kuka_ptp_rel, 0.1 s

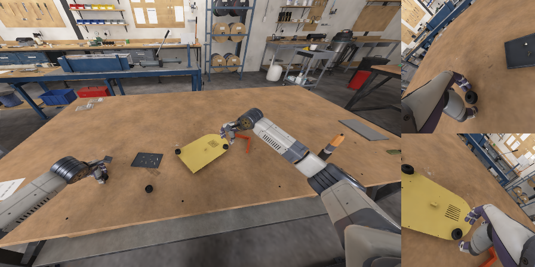R joints 52 41 -46 89 53 -68 14, 652 -234 91, 0 0 -100, 94 34 0, 48, tips 15 15 124, 24 78 125, 6 78 125, -10 40 66, -21 39 59. L joints 30 62 -40 103 34 -66 57, 559 401 16, 0 0 -100, -94 -35 0, 47, tips 15 -16 124, 24 -77 125, 6 -77 126, -10 -40 66, -21 -39 59. Torso joints 628. Base. Head -8 40. Camera 134 -12 589, 76 -11 -64, -14 -99 0

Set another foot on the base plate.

L: PTP_REL {A1 0.14, A2 -0.10, A3 -0.01, A4 -0.30, A5 0.08, A6 0.08, A7 -0.22}
L: GRIP(37.2)
